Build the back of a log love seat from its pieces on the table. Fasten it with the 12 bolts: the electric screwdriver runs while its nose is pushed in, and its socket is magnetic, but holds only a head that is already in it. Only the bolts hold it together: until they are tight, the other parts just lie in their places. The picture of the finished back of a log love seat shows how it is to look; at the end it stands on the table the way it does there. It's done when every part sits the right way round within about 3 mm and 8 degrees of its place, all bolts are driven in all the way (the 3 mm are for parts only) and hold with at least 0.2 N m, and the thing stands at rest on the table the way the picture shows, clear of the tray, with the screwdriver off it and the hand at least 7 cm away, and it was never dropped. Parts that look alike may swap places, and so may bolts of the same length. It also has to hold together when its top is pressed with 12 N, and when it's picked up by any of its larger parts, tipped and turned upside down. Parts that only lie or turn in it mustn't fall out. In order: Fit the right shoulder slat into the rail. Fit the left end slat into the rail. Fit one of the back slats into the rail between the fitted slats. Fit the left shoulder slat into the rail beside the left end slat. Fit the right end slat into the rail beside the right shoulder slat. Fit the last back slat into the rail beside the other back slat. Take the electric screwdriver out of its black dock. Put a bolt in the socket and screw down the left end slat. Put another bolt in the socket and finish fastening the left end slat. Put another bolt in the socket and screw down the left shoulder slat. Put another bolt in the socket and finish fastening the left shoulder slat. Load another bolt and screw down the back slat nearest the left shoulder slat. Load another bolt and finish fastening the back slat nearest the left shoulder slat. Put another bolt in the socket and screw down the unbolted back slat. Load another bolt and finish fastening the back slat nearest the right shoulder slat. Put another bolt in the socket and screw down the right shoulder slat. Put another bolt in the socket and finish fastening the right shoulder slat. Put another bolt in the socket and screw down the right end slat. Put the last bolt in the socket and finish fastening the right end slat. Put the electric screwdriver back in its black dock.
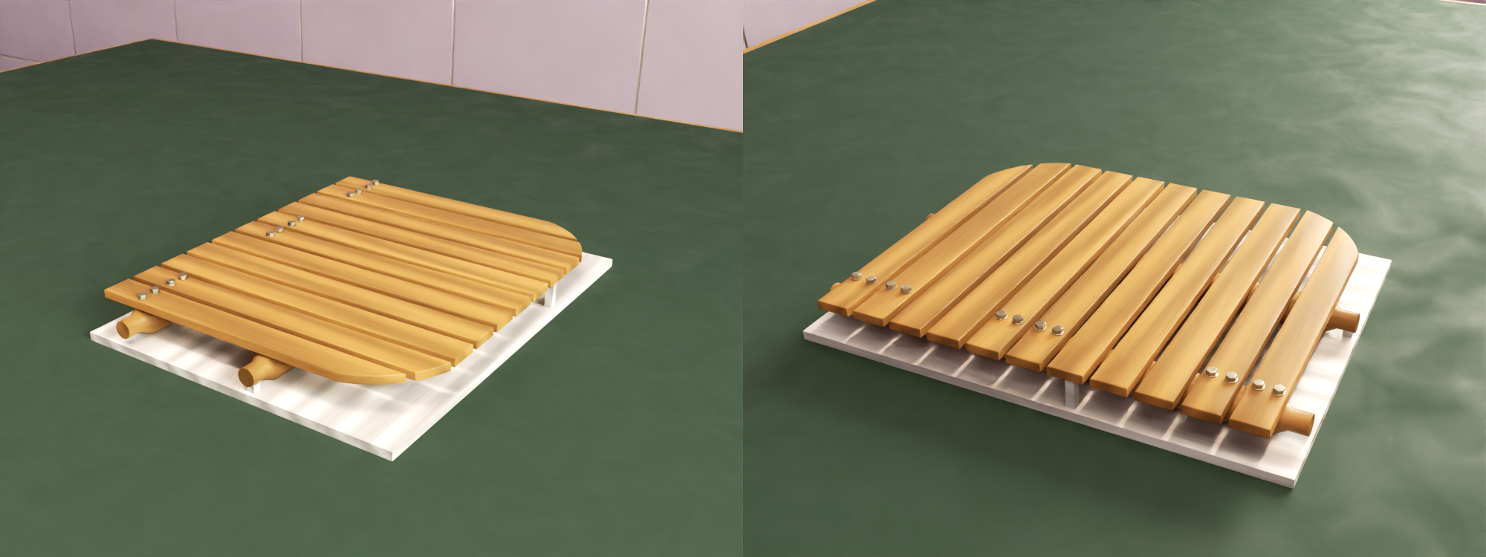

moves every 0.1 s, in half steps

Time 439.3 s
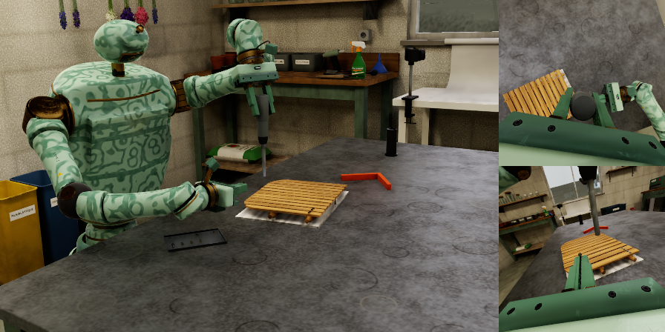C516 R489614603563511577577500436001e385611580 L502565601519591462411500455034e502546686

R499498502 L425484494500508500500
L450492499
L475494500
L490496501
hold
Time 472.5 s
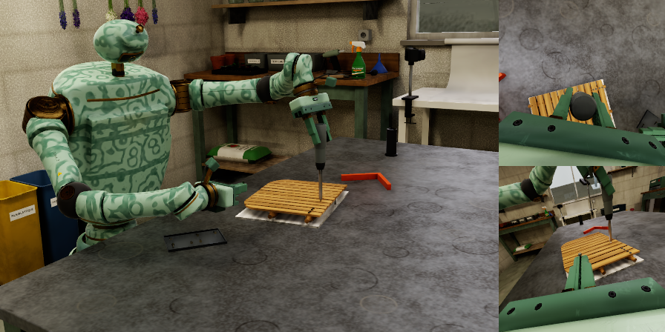C516 R489614603563511577577500436001e385611580 L544590620527590467423500437034e512563705

L502500505
hold
L500498500
hold
L498498496
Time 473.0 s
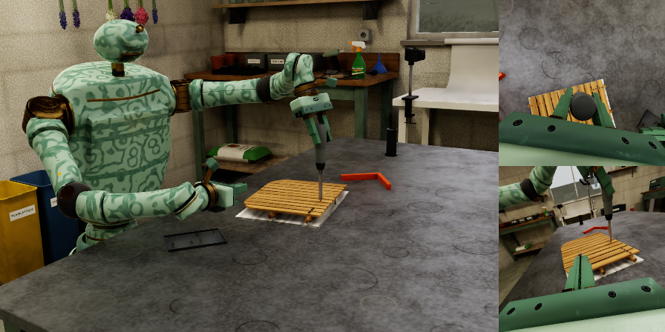C516 R489614603563511577577500436001e385611580 L544590621527591467423500437034e512563705

L498498499
hold
L499498502
hold
hold
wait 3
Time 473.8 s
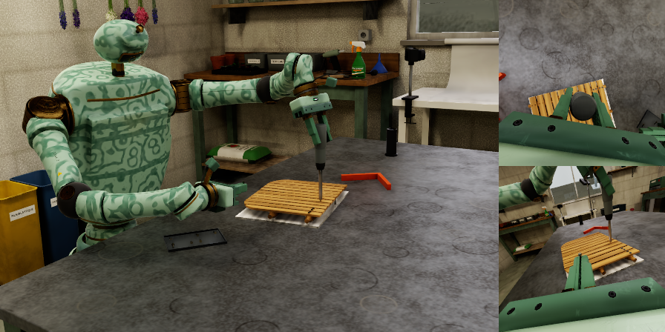C516 R489614603563511577577500436001e385611580 L544590620527591467423500437034e512563705

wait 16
L499500502
L499502502
L499506502
L500510500
L500512500
L500512500
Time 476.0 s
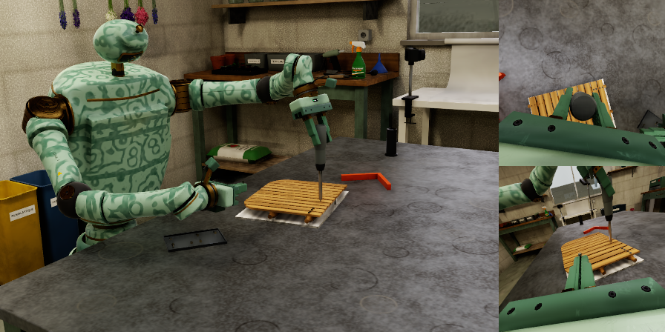C516 R489614603563511577577500436001e385611580 L544591621527590467423500437034e512563705

hold
L501510503
hold
L502510501
hold
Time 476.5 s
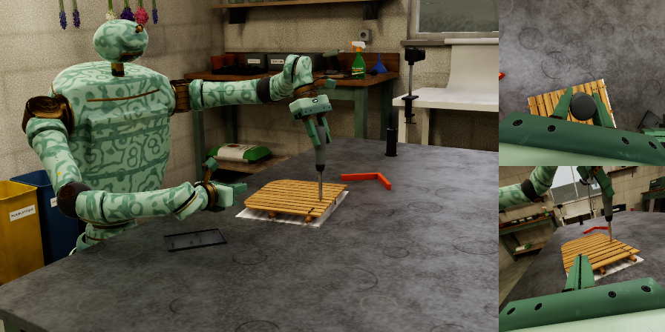C516 R489614603563511577577500436001e385611580 L544591621527590467423500437034e512564706

L500510500
hold
L502512501
hold
hold
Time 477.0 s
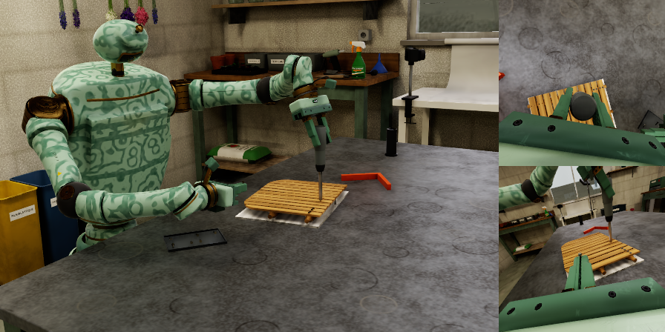C516 R489614603563511577577500436001e385611580 L544591621527590467423500437034e512564706

hold
L500512500
L500514500
hold
hold
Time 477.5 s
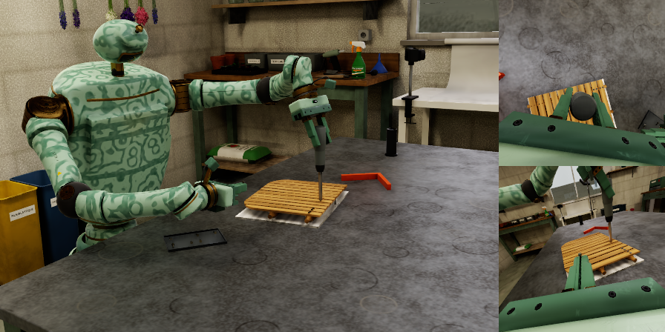C516 R489613603563511577577500436001e385611580 L544592621528590467423500437034e512564706

L502514501
hold
hold
hold
hold
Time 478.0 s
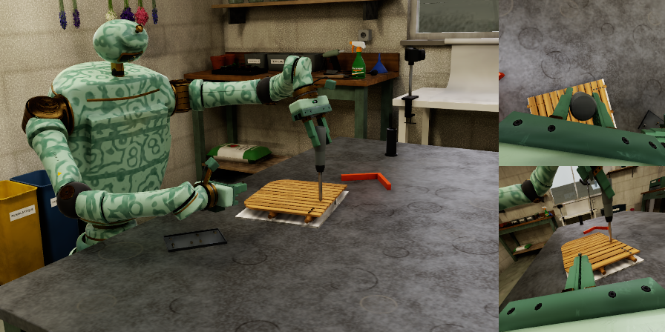C516 R489614603563511577577500436001e385611580 L544592621528590467423500437034e512564706

hold
hold
hold
L500512500
hold
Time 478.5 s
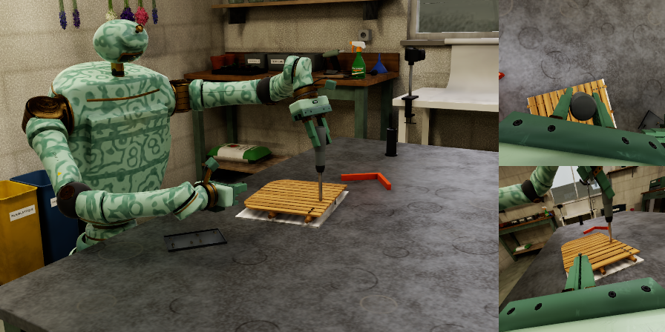C516 R489614603563511577577500436001e385611580 L544592621528590467423500437034e512564706

hold
hold
hold
hold
hold
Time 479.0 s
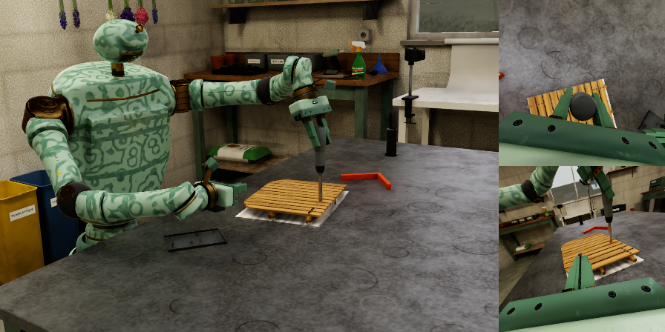C516 R489614603563511577577500436001e385611580 L544592621528590467423500437034e512564706

hold
hold
hold
hold
hold
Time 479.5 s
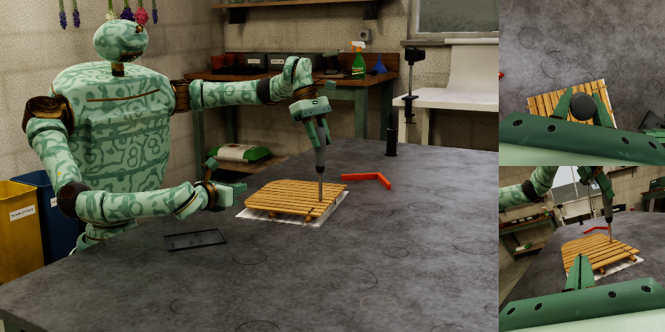C516 R489614603563511577577500436001e385611580 L544592621528590467423500437034e512564706

hold
hold
hold
hold
hold
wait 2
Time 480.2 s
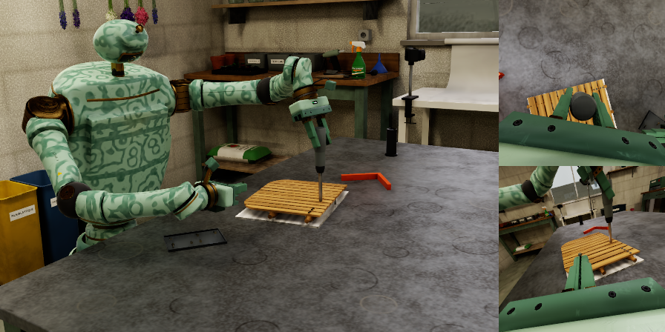C516 R489614603563511577577500436001e385611580 L544592621528590467423500437034e512564706

L502502501502496501500
L502494501502494501500
L501484503
L499476502500498500500
L499474502
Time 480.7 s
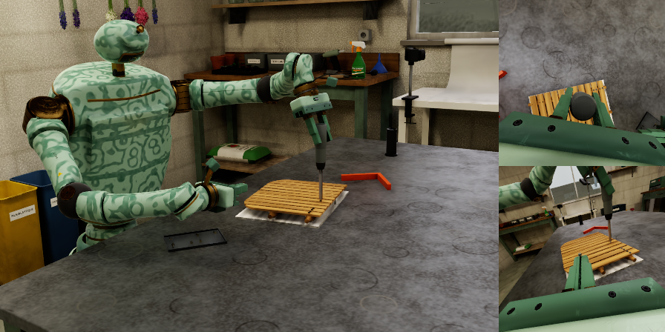C516 R490614603563511577577500436001e385611580 L545589621528591468425500434034e512563705

hold
hold
hold
R499498502
hold
L499490502
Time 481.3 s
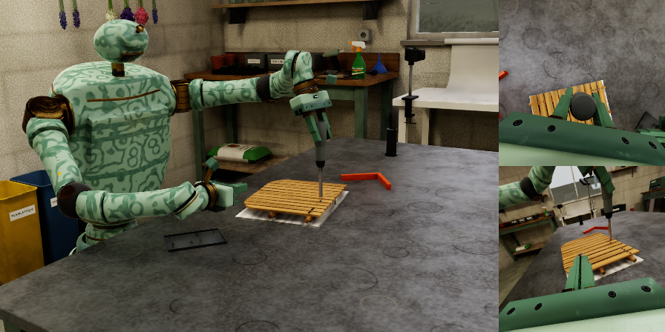C516 R489614603563511577577500436001e385611580 L545588621528590468425500434034e512562705

L497482501
L490468497500502500500
L481456494
L469450489500506500500
L454452483500508500500
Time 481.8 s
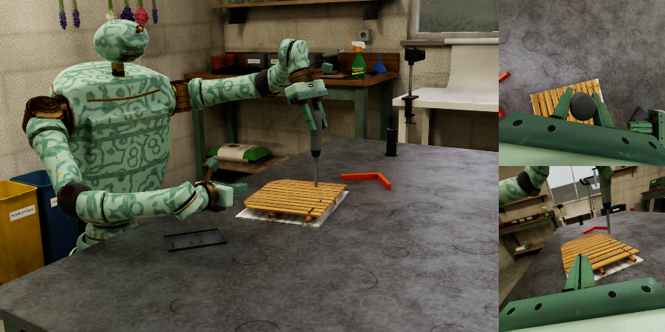C516 R489614603563511577577500436001e385611580 L540579619527591467423500437034e511557703

L441460478500512500500
L430464474500514500500
L423466473500514500500
L421466473500514500500
L419466473500516500500
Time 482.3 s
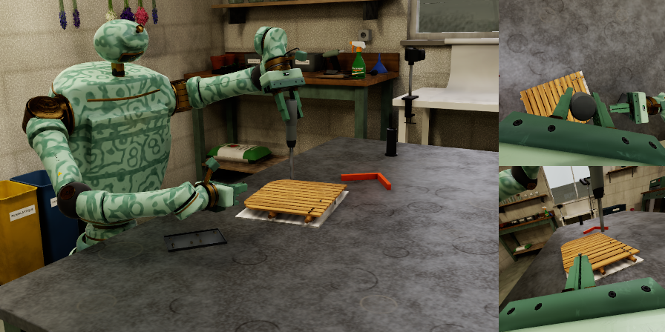C516 R489614603563511577577500436001e385611580 L522571612523591465416500446034e509551698

L417464469500516500500
L410468465500514500500
L402472463500514500500
L402480463500512500500
L409482467500508500500
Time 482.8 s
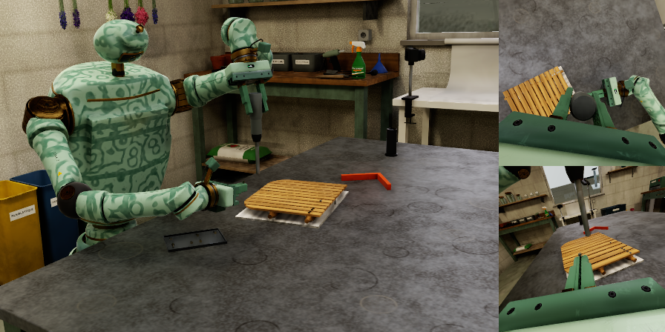C516 R489614603563511577577500436001e385611580 L498564603519591462410501457034e503544689

L433488476499506502500
L458492485
L481496496e497504489
Re498502499
hold
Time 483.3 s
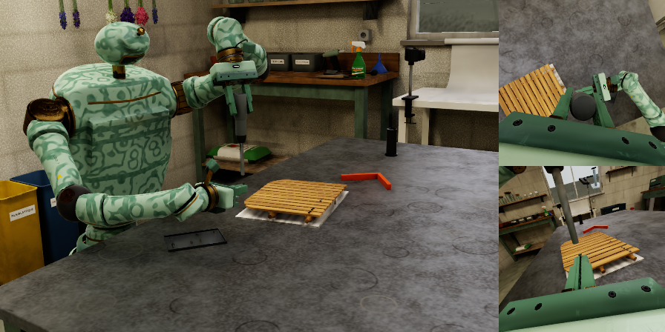C516 R490614602563511577577500436001e384612579 L490564599517591462409500458034e500543684

R499490502500500500500
L496500502
hold
hold
hold
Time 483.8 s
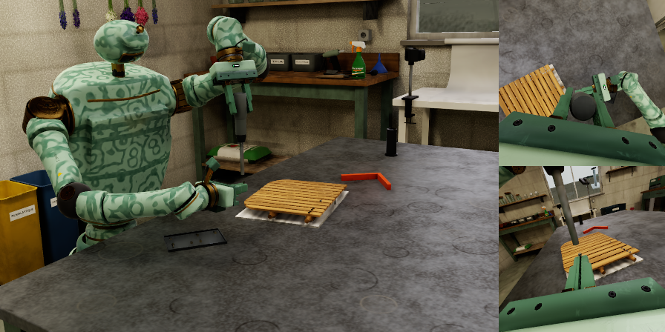C516 R490614603563511577577500436001e385611580 L490564599517591462409500458034e500542684

hold
hold
hold
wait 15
R497496501
R496488500
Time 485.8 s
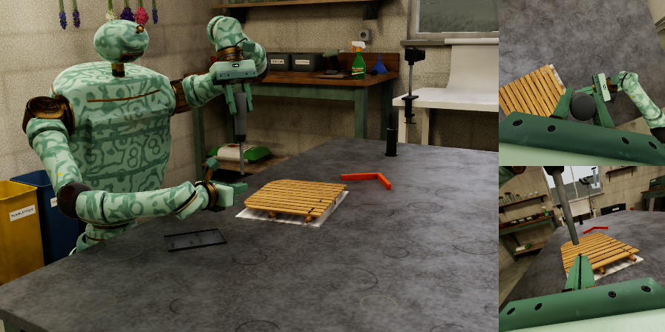C516 R489613603563511577577500436001e384611580 L490563600517591462409500458034e500542684

R496482500
R497480501
R499482502
R499486502
R499490502
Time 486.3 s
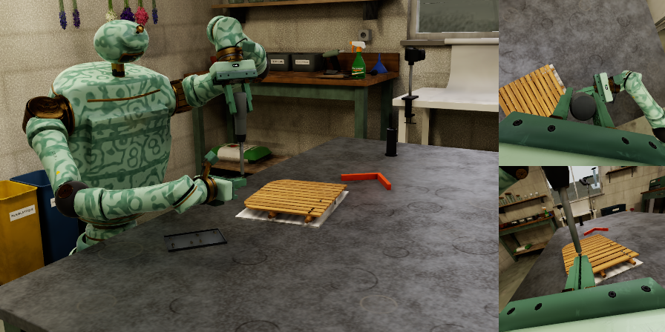C516 R489609603563512577577500436001e384609578 L490563600517591462409500458034e500542684

R499490502
R500490500
R500488500
R499486502
R499484502
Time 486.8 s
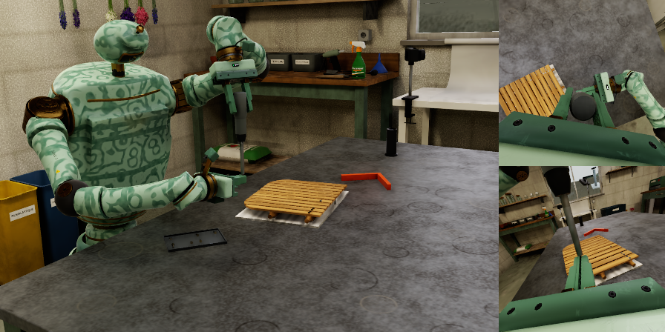C516 R489608603563512577577501436001e384608578 L490563600518591462409500458034e500542684

R499482502
R499484502
R497486501
hold
R498494499
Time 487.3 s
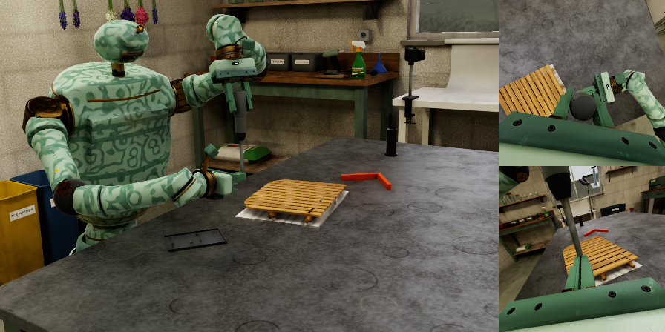C516 R489606603563513576577500436002e384607577 L490562600517591461409500458034e500542684

R499500502
R499504502
R499504502 L499504502
hold
hold
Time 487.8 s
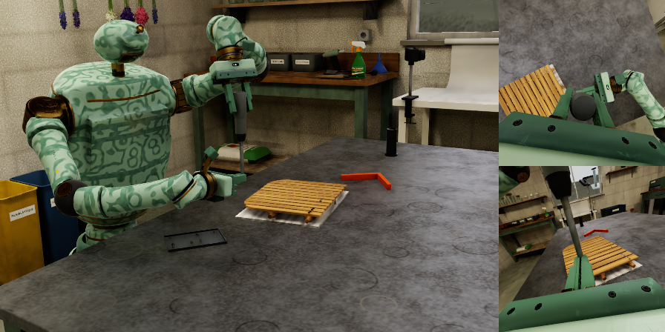C516 R489607603563512577577500436001e384608578 L490563600517591461409500458034e500542684

hold
hold
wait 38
R499498502501500498514
R499498502501500498512
hold
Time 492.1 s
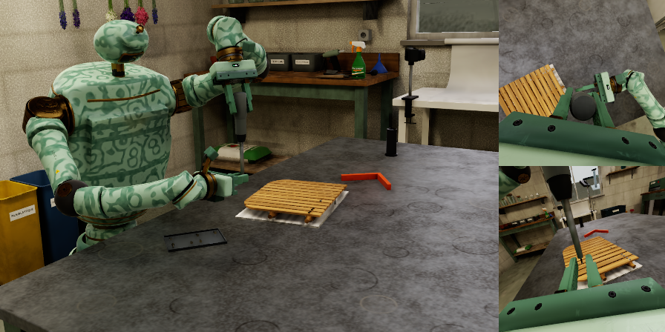C516 R489607603563511577577500436014e384608578 L490563600517591462409500458034e500542684

hold
R496500500
R491500495
R486502485493500496503
R475506472483498490500
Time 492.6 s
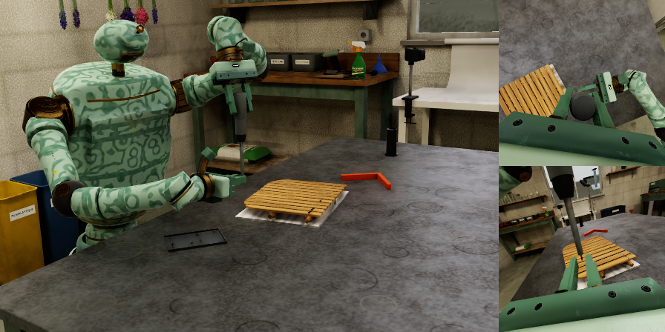C516 R487607600564512576577497436016e383609577 L490563600517591462409500458034e500542684

R469512469465494480496 L499496502
R473514475448488470500 L502496504
R479516484434482463500 L513500510
R482520487425476458500 L529504519500496500500
R482522487422472456500 L550510526500492500500
